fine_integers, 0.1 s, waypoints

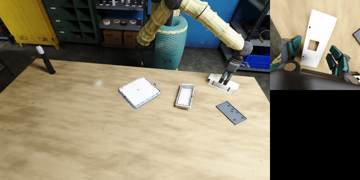R 551 302 65, 0 -1 -100, 74 -67 0, 88. Base. Camera 1247 -363 750, -68 4 -73, 7 100 -1
55124,30191,6538,28686,12701,-64,8778,0,0,0

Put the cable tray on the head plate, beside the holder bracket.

54987,30213,5305,28620,12851,-137,8780,-2,1,3
